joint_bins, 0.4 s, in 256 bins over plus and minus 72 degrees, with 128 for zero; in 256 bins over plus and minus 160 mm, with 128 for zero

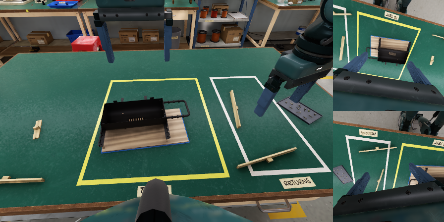R joints 89 66 -69 117 -80 108 -147, 380 -290 242, 0 1 -100, -34 94 1, 110. L joints 109 17 -78 83 -73 108 -109, 445 36 341, 0 0 -100, 0 100 0, 110. Torso joints 333. Base. Camera 111 -5 503, 70 -4 -71, -6 -100 0

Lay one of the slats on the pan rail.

128 128 128 128 128 128 128 255 128 128 128 128 128 128 128 255 128 145 95 128
